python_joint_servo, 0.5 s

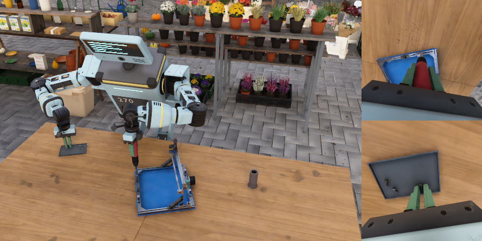R joints 82 73 -70 132 -109 85 29, 360 -318 15, -1 0 -100, 48 -88 -1, 11. L joints 120 37 -81 105 90 -99 158, 508 163 173, 5 1 -100, -100 -1 -5, 31. Torso joints 359. Base. Camera 1747 778 1190, -81 -25 -53, -28 96 -2
right.servo_j([1.436, 1.274, -1.219, 2.307, -1.902, 1.479, 0.511])
right.gripper.move(0.011)
left.servo_j([2.098, 0.651, -1.410, 1.824, 1.566, -1.719, 2.752])
left.gripper.move(0.031)
torso.move(0.359)
base.move(0.000, 0.000, 0.000)

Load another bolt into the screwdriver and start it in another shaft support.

right.servo_j([1.447, 1.271, -1.210, 2.312, -1.888, 1.495, 0.516])
right.gripper.move(0.000)
left.servo_j([2.099, 0.651, -1.409, 1.825, 1.566, -1.720, 2.752])
left.gripper.move(0.000)
